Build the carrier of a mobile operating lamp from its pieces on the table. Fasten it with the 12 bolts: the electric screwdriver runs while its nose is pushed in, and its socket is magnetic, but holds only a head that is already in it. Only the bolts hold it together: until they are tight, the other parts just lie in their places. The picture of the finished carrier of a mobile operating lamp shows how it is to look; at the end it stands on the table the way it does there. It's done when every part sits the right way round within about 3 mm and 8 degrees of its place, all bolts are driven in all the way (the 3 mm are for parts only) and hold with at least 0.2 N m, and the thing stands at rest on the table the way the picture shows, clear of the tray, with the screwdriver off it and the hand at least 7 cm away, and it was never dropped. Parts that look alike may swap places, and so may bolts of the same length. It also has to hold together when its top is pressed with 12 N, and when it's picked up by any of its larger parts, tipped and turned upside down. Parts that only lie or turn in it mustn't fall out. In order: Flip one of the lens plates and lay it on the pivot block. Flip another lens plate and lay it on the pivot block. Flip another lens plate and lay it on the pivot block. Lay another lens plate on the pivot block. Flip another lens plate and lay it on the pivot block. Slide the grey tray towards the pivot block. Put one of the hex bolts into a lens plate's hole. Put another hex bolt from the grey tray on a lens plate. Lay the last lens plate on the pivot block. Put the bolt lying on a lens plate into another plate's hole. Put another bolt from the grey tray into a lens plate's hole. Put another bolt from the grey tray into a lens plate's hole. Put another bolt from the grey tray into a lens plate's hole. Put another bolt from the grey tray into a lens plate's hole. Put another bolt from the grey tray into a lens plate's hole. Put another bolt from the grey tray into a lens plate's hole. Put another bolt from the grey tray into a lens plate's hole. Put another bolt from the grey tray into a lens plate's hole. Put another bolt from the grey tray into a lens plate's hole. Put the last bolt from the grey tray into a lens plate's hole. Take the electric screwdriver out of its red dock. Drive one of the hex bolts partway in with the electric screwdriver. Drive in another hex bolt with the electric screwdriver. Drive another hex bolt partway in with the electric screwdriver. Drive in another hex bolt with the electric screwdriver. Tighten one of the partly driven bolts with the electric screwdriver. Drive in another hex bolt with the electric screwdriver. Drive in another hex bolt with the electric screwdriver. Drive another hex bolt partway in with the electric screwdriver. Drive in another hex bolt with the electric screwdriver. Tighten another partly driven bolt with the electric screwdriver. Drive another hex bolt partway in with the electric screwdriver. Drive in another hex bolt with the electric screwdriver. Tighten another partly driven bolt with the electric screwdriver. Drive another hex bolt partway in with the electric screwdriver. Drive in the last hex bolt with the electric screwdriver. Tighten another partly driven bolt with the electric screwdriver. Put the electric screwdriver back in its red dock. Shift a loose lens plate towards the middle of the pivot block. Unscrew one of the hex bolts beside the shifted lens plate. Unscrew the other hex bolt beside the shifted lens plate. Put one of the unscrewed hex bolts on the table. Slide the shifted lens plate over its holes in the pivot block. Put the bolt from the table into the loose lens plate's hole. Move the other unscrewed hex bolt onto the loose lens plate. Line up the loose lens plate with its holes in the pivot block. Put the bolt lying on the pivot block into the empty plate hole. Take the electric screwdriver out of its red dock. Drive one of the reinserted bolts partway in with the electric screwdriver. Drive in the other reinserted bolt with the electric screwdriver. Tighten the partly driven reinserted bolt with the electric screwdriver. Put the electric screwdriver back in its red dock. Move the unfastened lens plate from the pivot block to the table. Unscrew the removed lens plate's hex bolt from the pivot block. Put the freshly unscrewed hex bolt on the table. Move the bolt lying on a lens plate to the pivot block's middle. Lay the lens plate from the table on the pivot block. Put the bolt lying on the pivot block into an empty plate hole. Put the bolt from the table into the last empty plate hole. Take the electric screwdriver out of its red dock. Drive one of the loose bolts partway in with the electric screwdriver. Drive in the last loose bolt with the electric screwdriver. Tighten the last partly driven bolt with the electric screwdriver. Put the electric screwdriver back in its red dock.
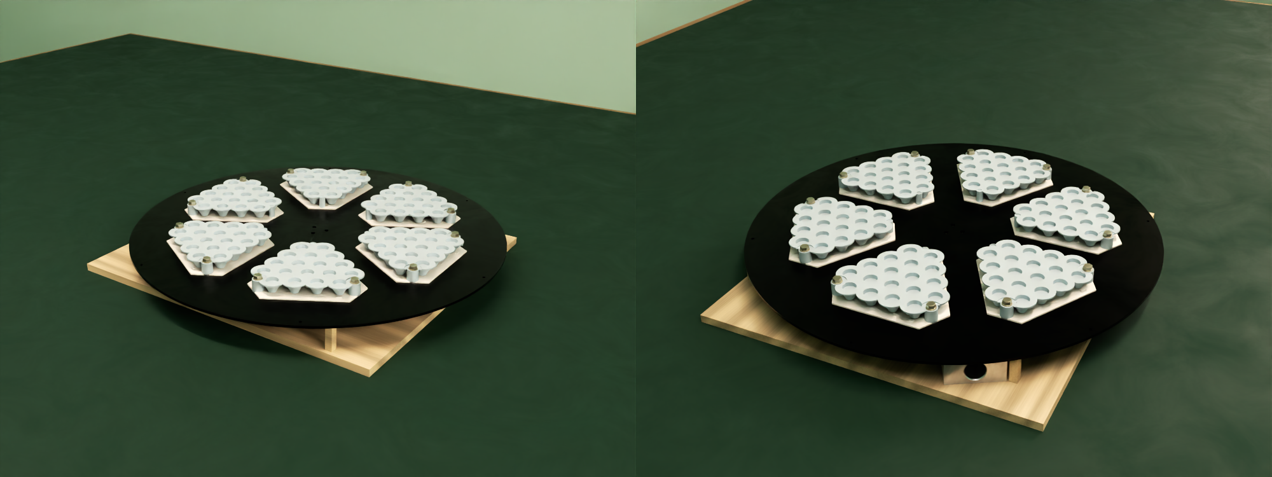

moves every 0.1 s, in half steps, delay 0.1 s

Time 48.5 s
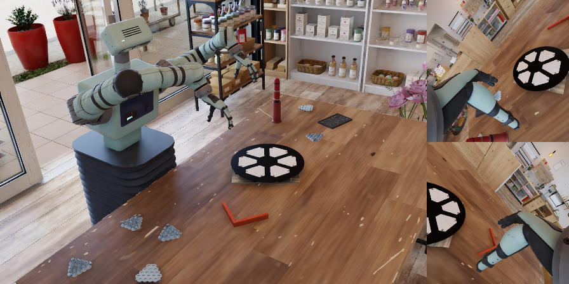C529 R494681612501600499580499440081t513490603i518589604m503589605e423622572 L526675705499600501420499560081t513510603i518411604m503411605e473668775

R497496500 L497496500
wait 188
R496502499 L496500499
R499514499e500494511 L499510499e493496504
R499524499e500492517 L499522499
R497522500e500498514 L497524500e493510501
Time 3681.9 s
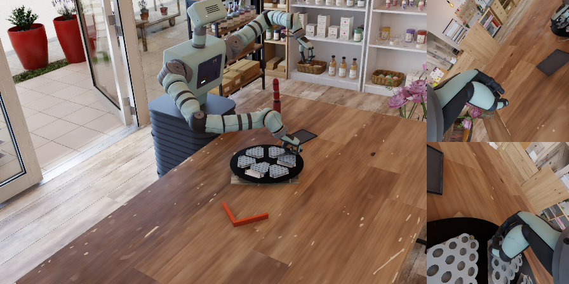C529 R567745650499600501598501478000t515531589i516547590m506537555e472698649 L606680766500600502433499574010t513473605i518449605m503450605e567647855

Rt500503499i500497499m500501498
Rt500501500i500499500
Rt500503499i500498500
hold
Ri500497499m500500499
Rt500503499
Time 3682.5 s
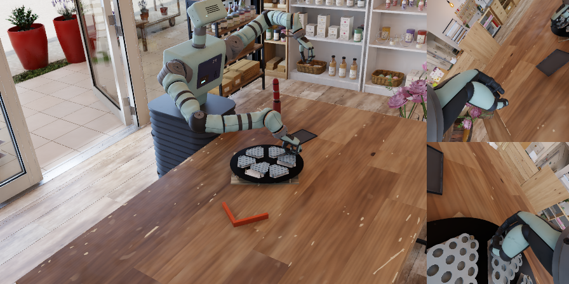C529 R567745650499600501598501478000t515532589i516546591m506537553e472698649 L606680766500600502433499574010t513473605i518449605m503450605e567647855

hold
Rt500504499
hold
Ri501497499
hold
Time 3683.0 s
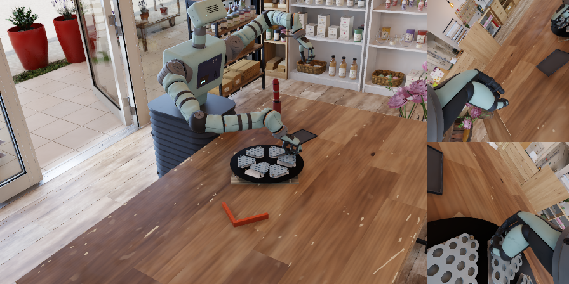C529 R567744650499600501598501478000t515532590i516546591m506537553e472698649 L606680766500600502433499574010t513473605i518449605m503450605e567647855

Ri501496498
hold
hold
Rt501504498
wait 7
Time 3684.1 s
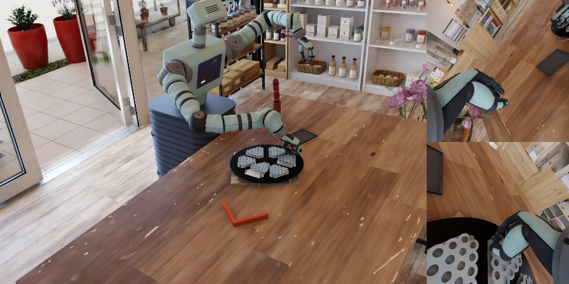C529 R567744650499600501598501478000t515532590i516546591m506537553e472698649 L606680766500600502433499574010t513473605i518449605m503450605e567647855

hold
hold
hold
hold
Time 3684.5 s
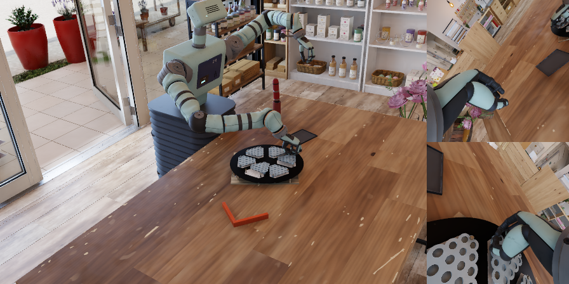C529 R567744650499600501598501478000t515532590i516546591m506537553e472698649 L606680766500600502433499574010t513473605i518449605m503450605e567647855

hold
hold
hold
hold
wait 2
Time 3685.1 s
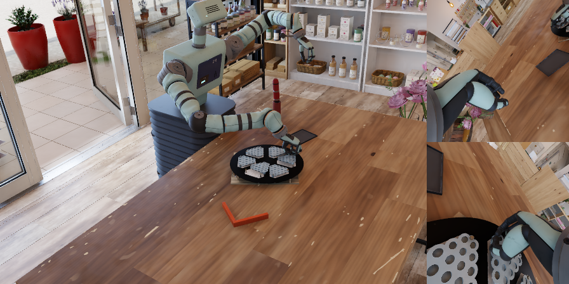C529 R567744650499600501598501478000t515532590i516546591m506537553e472698649 L606680766500600502433499574010t513473605i518449605m503450605e567647855

hold
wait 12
Rt501504498i500497499
R497498500t500502499i500499499
R497498497t500499500i500501500
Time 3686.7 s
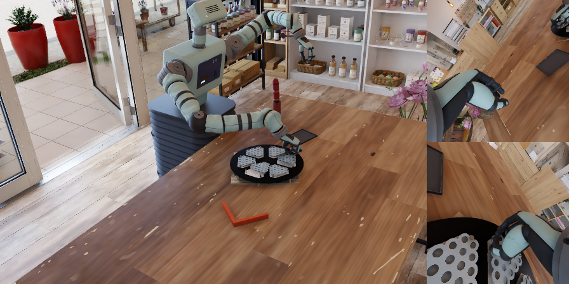C529 R567744650499600501598501478000t515532590i516546591m506537553e472698649 L606680766500600502433499574010t513473605i518449605m503450605e567647855

R496498496
Rt500497500i500502500
Ri500502500
Rt500504500i499501501m500499510
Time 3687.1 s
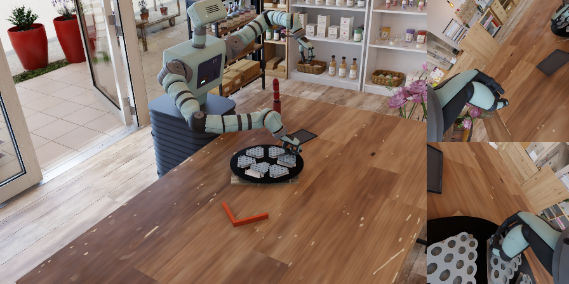C529 R567745649499600501598502478000t515530590i516548591m506537553e472698649 L606680766500600502433499574010t513473605i518449605m503450605e567647855

Ri499501501
hold
Rt500500499i500499500
Rt501502498i501497498m500500499
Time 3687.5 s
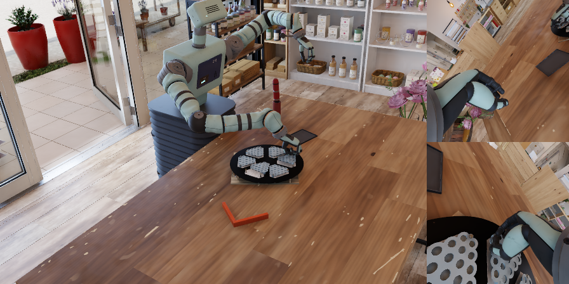C529 R567744650499600500598501478000t515533591i515549592m506536562e472698649 L606680767500600502433499574010t513473605i518449605m503450605e567647855

Ri501496498m500500497
Rt500503499
Rm500500497
Rm500500497
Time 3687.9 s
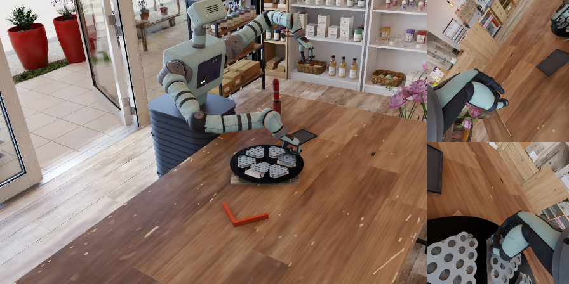C529 R567744649499600501598501478000t515533590i516547591m506536559e472698649 L606680766500600502433499574010t513473605i518449605m503450605e567647855

hold
R497498500m500500497
hold
Rm500500498
Rm500501498
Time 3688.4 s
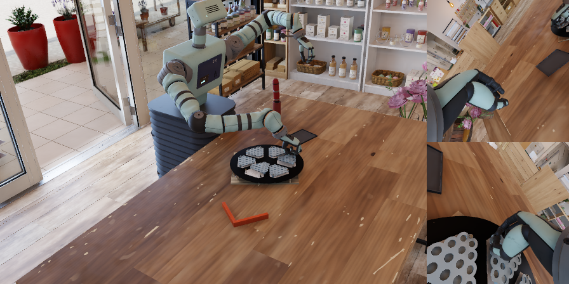C529 R567744650499600501598501478000t514533590i516547591m506536556e472698649 L606680766500600502433499574010t513473605i518449605m503450605e567647855

Rt501503498
hold
R497502500
R496506501
hold
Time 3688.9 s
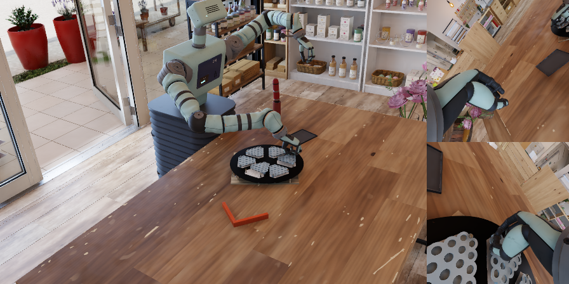C529 R567745649499600500598501478000t515533589i516547590m506537554e472698649 L606680767500600502433499574010t513473605i518449605m503450605e567647855

R496506501
Ri500497500
Rt500503500
hold
hold
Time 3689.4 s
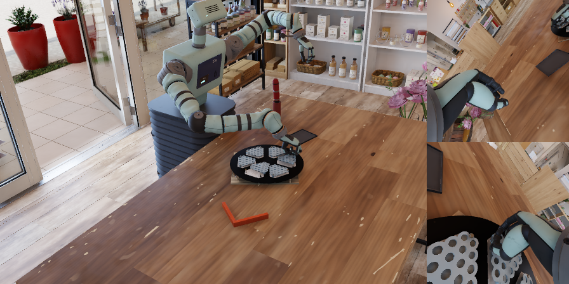C529 R567745650499600501598501478000t515533589i516548590m506537554e472698649 L606680767500600501433499574010t513473605i518449605m503450605e567647855

hold
hold
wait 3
Rt501502499
hold
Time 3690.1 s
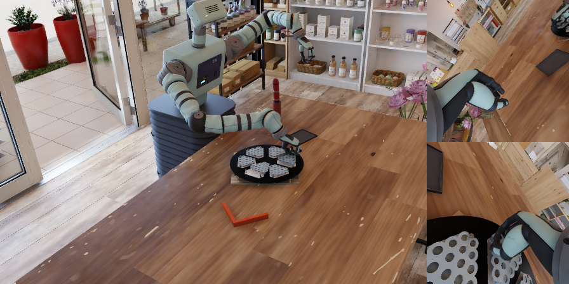C529 R567745650499600500598501478000t515533589i516548590m506537554e472698649 L606680767500600501433499574010t513473605i518449605m503450605e568647855

hold
Re503520511
R496506501
R496508501m500500502
Rm500499503
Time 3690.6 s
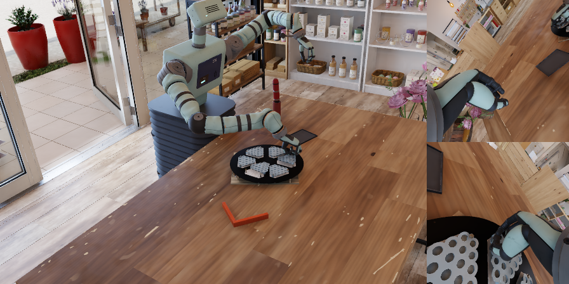C529 R567745650499600501597501478000t515533589i516547590m506537554e472700650 L606680767500600502433499574010t513473605i518449605m503450605e567647855

R496510499m500499504
hold
hold
Rm500500501
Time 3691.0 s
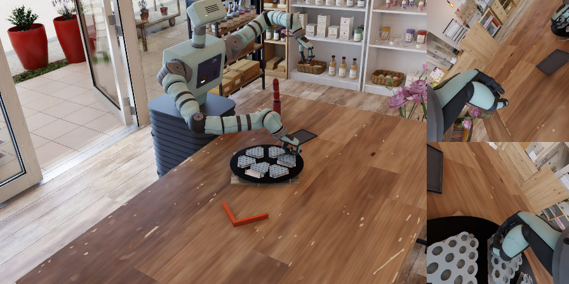C529 R567745650499600501598501478000t515533589i516547590m506536558e472700650 L606680767500600501433499574010t513473605i518449605m503450605e568647855

hold
hold
hold
hold
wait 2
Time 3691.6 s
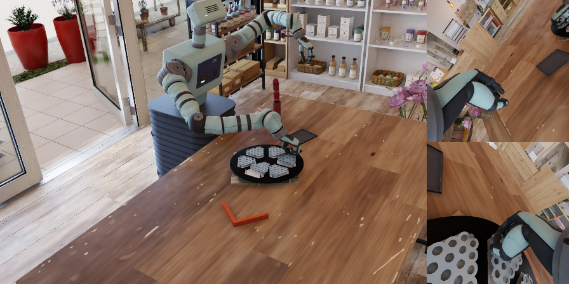C529 R567745650499600501598501478000t515533589i516547590m506536558e472700650 L606680767500600501433499574010t513473605i518449605m503450605e568647855

hold
hold
hold
hold
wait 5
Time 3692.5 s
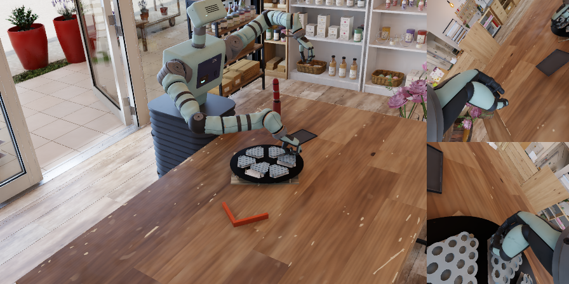C529 R567745650499600501598501478000t515533589i516547590m506536558e472700650 L606680767500600501433499574010t513473605i518449605m503450605e568647855

hold
hold
hold
hold
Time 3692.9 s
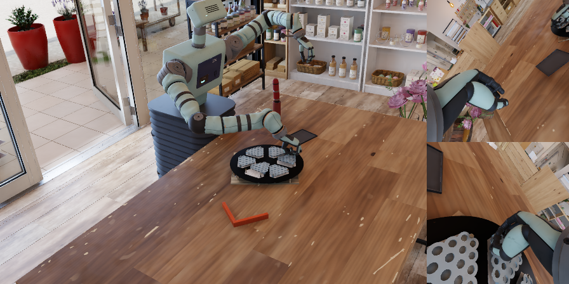C529 R567745650499600501598501478000t515533589i516547590m506536558e472700650 L606680767500600501433499574010t513473605i518449605m503450605e568647855

hold
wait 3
Rt500503500
hold
hold
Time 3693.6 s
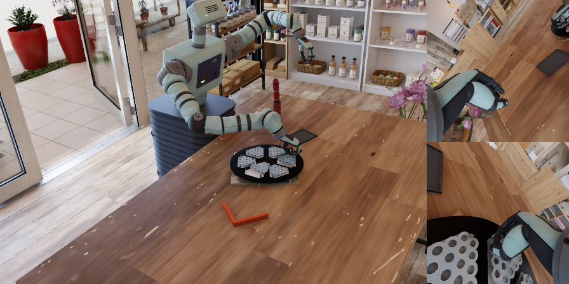C529 R567745650499600501598501478000t515533589i516547590m506536558e472700650 L606680767500600501433499574010t513473605i518449605m503450605e568647855

hold
hold
hold
hold
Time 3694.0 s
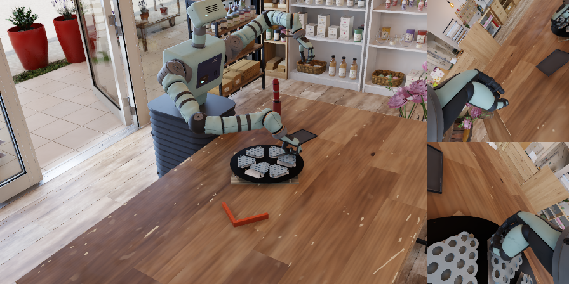C529 R567745650499600501598501478000t515533589i516547590m506536558e472700650 L606680767500600501433499574010t513473605i518449605m503450605e568647855

hold
hold
hold
hold
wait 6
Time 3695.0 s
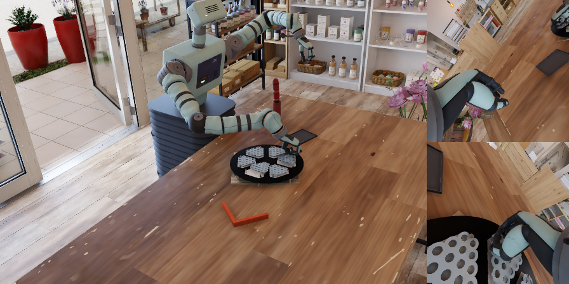C529 R567745650499600501598501478000t515533589i516547590m506536558e472700650 L606680767500600501433499574010t513473605i518449605m503450605e568647855

Rt500501500i500498500
R494508500t500501500i500499500
R494506500t500499500i500501500
Rt500498500i500502500
Rt500497500
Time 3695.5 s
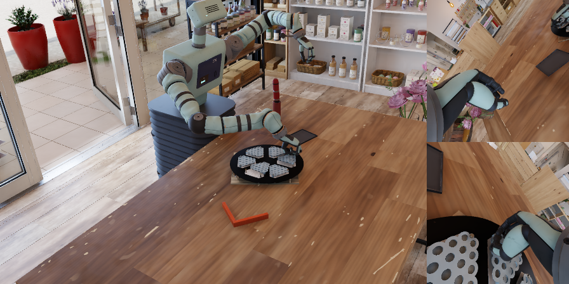C529 R567745650499600501598501478000t515533588i516548589m506536558e472700650 L606680767500600502433499574010t513473605i518449605m503450605e568647855

Rt500497501
Rt501502501i500499502m499500503
Rm500500502
hold
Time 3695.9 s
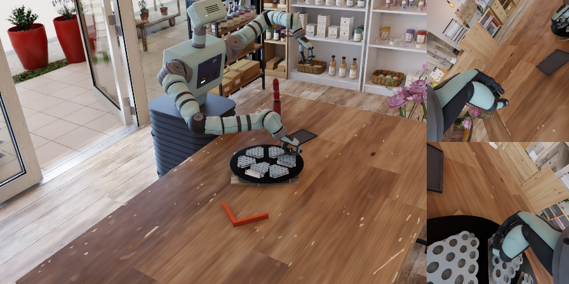C529 R567745650499600501597501478000t515532589i516548589m505536560e472700650 L606680767500600501433499574010t513473605i518449605m503450605e567647855

Rt500502500i500499501m500501499
hold
hold
hold
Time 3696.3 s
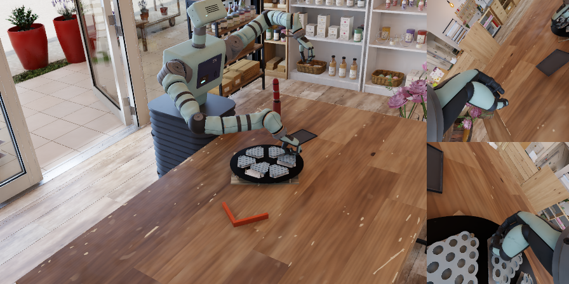C529 R567745650499600501597501478000t515533589i516548590m505537559e472700650 L606680767500600501433499574010t513473605i518449605m503450605e567647855

hold
hold
hold
hold
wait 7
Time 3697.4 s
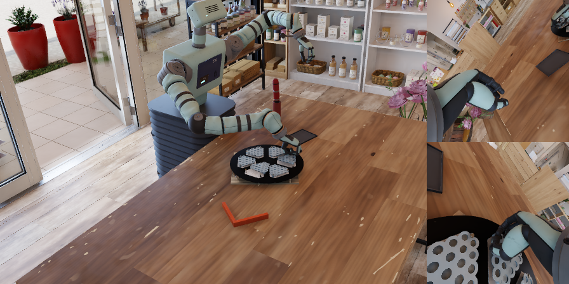C529 R567745650499600501597501478000t515533589i516548590m505537559e472700650 L606680767500600501433499574010t513473605i518449605m503450605e567647855

hold
hold
hold
hold
hold
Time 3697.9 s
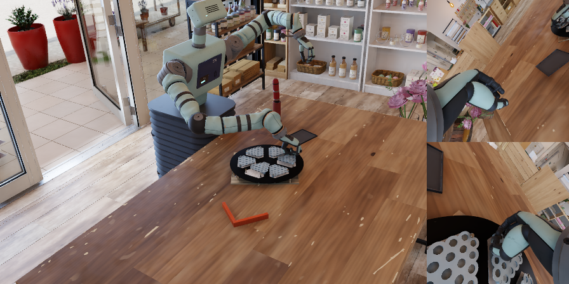C529 R567745650499600501597501478000t515533589i516548590m505537559e472700650 L606680767500600501433499574010t513473605i518449605m503450605e567647855

hold
hold
hold
hold
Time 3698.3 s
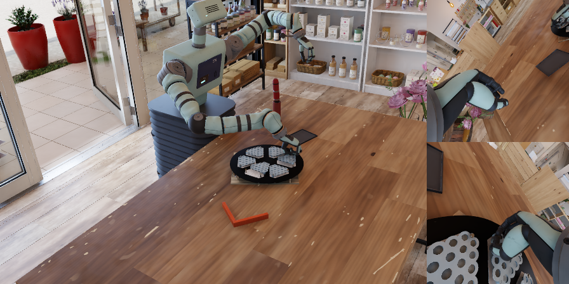C529 R567745650499600501597501478000t515533589i516548590m505537559e472700650 L606680767500600501433499574010t513473605i518449605m503450605e567647855

hold
hold
hold
hold
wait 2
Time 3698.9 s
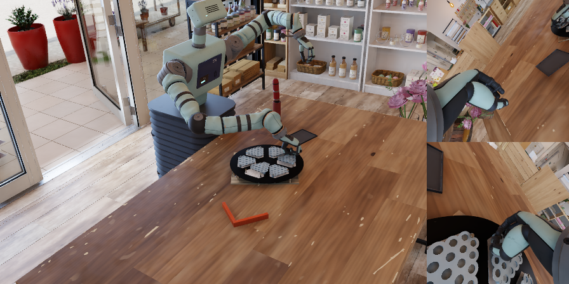C529 R567745650499600501597501478000t515533589i516548590m505537559e472700650 L606680767500600501433499574010t513473605i518449605m503450605e567647855

hold
hold
hold
hold
hold
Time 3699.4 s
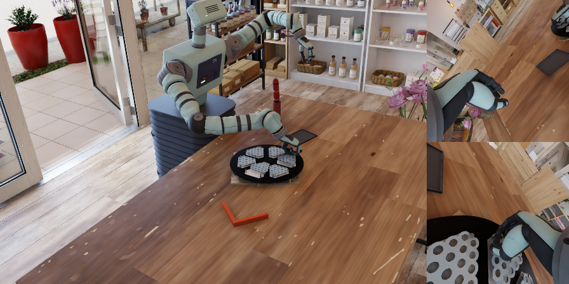C529 R567745650499600501597501478000t515533589i516548590m505537559e472700650 L606680767500600501433499574010t513473605i518449605m503450605e567647855

hold
hold
hold
hold
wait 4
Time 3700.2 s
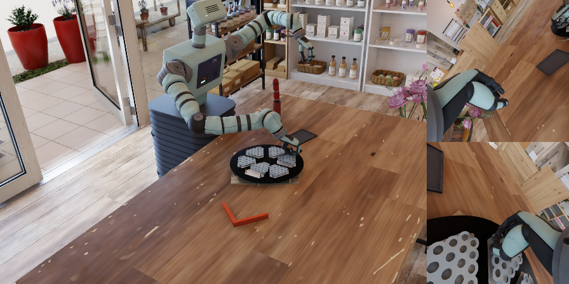C529 R567745650499600501597501478000t515533589i516548589m505537559e472700650 L606680767500600501433499574010t513473605i518449605m503450605e567647855

hold
hold
hold
hold
hold
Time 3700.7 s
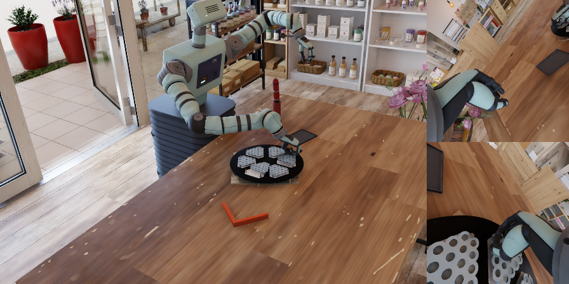C529 R567745650499600501597501478000t515533589i516548589m505537559e472700650 L606680767500600501433499574010t513473605i518449605m503450605e567647855

hold
R497504500t500501500
R497502500t500501500i500499500
Rt500499500i500501500
Rt500498500i500502500
Rt500497500i500503500
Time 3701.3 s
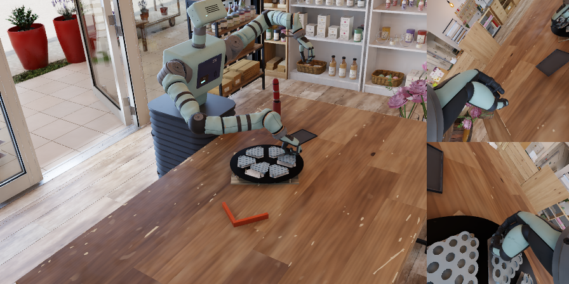C529 R567745650499600501597501478000t515532589i516549589m505537559e472700650 L606680766500600502433499574010t513473605i518449605m503450605e567647855

R497500500t500496501i499504501
Rt500495501i499505501
Rt500494501i499505501
hold
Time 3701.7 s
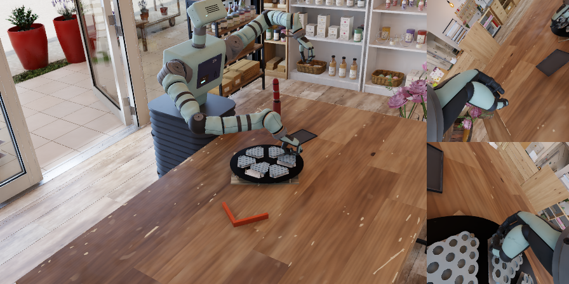C529 R567745650499600501598501478003t515529588i515553589m505537559e472700650 L606680767500600502433499574010t513473605i518449605m503450605e567647855

Rt500495501i500503501
hold
Rt500497502
Rt500495503i499503503m500500503
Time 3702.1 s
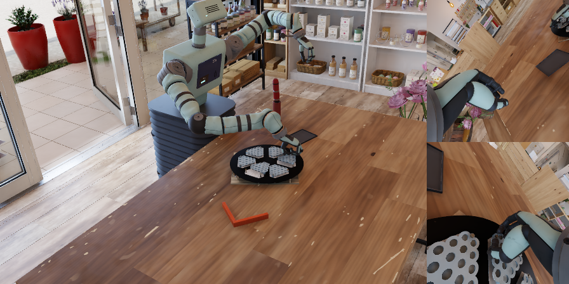C529 R567745650499600501598501478007t515526589i515554590m505537559e472700650 L606680767500600502433499574010t513473605i518449605m503450605e567647855

Rt500499501i499501501
Rt500503500i500497500m500500501
Rt501508497i501493497m500500497
Rt501515494i502487494m500500497
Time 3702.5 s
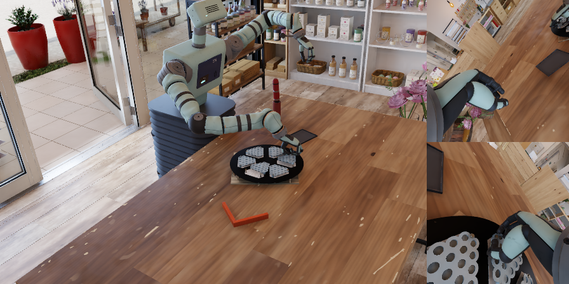C529 R567745650499600501598501478004t515528589i515552590m505537561e472700650 L606680767500600502433499574010t513473605i518449605m503450605e567647855

Rt502519490i503483491m500500497
Rt502515492m500500497
R497500500t502515492i503486493
Rt503516491i503485492m500500497
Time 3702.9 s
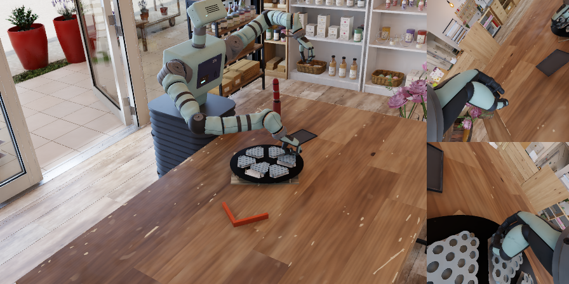C529 R567745650499600501598501478000t515534588i516548589m505537557e471700650 L606680767500600501433499574010t513473605i518449605m503450605e567647855

Rt502517490i503484491
Rt503517489i504483489m500500498
Rt503517488m500500498
hold
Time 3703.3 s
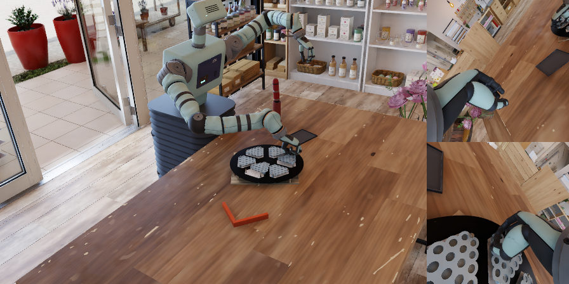C529 R567745650499600501598501478000t515534589i516548590m505537554e472700650 L606680767500600502433499574010t513473605i518449605m503450605e567647855

Rm500501498
hold
hold
hold
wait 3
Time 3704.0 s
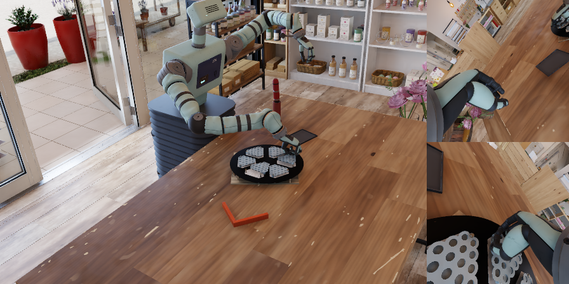C529 R567745650499600501598501478000t515534589i516548590m505538552e472700650 L606680767500600501433499574010t513473605i518449605m503450605e568647855

hold
hold
hold
hold
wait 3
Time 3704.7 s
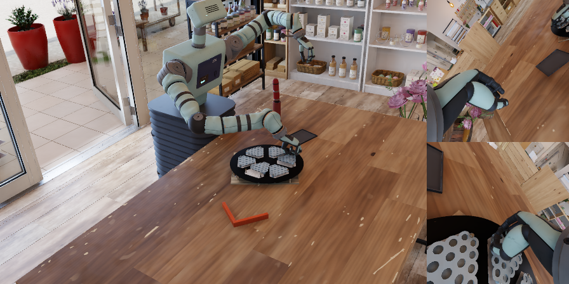C529 R567745650499600501598501478000t515534589i516548590m505538552e472700650 L606680767500600501433499574010t513473605i518449605m503450605e568647855

hold
hold
hold
hold
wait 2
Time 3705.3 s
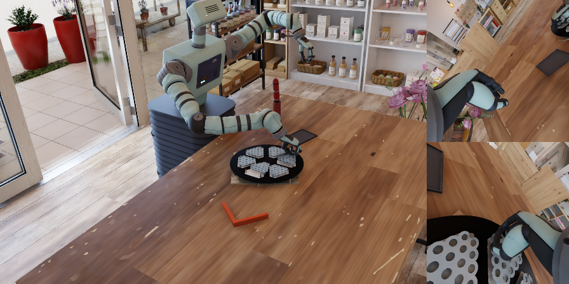C529 R567745650499600501598501478000t515534589i516548590m505538552e472700650 L606680767500600501433499574010t513473605i518449605m503450605e568647855

hold
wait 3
Ri504483488
hold
hold
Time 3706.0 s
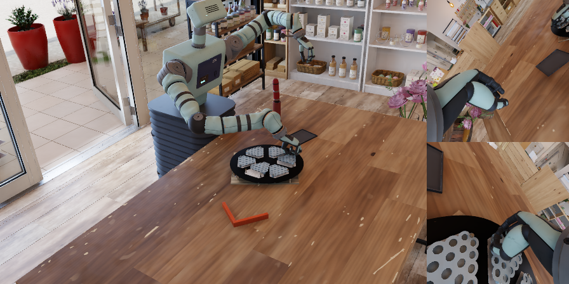C529 R567745650499600501598501478000t515534589i516548590m505538552e472700650 L606680767500600502433499574010t513473605i518449605m503450605e568647855

hold
hold
hold
hold
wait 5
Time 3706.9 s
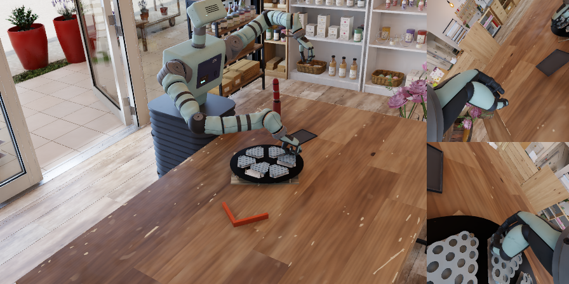C529 R567745650499600501598501478000t515534589i516548590m505538552e472700650 L606680767500600502433499574010t513473605i518449605m503450605e568647855

hold
hold
hold
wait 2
R497504500500498500500
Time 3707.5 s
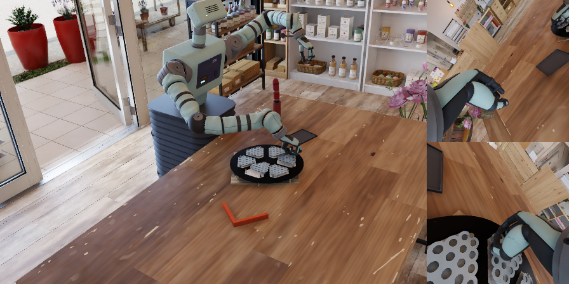C529 R567745650499600501598501478000t515534589i516548590m505538552e472700650 L606680767500600501433499574010t513473605i518449605m503450605e568647855

R497504500500490500500
R499506501500484500500
R499506501500482500500
R499506501500480500500
